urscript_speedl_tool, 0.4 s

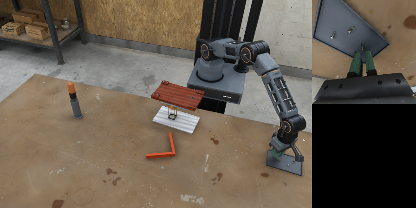R 541 944 774, -3 100 5, -90 0 -44, 12. Base. Camera 979, 0 65 76, 100 0 0

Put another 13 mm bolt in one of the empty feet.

speedl(in_tool([0.001, -0.001, 0.021, 0.00, 0.00, 0.00]), a=5)
rq_move(222)
set_base([0.000, 0.000, 0.000])
